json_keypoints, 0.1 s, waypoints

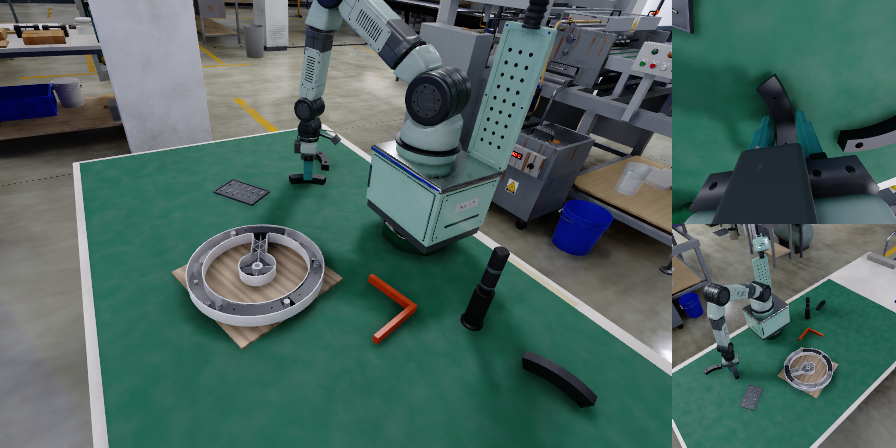R 137 -398 31, 0 0 -100, -47 -88 0, 34. Camera 659 572 616, -45 -68 -58, -85 52 6
{"arm": {"points": [136.9, -398.2, 151.3, 150.0, -374.7, 31.3, 124.4, -422.2, 31.3]}}

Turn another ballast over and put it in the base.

{"arm": {"points": [137.6, -399.1, 154.8, 142.9, -388.9, 34.9, 132.8, -407.6, 34.7]}}
